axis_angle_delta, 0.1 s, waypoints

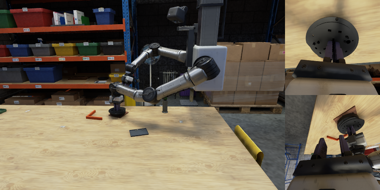R 599 -172 181, 33 27 -91, -64 77 0, 38. L 634 -18 59, -1 -1 -100, 93 -36 -1, 7. Base. Camera 324 1267 583, 8 -95 -31, -100 -8 -3

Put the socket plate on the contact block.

right position: 0.1 0.0 0.0
left position: 0.0 0.0 0.4; rotation: 0.19 -0.95 0.25 0.3; gripper: 0.0
base: 0.0 0.0 0.0
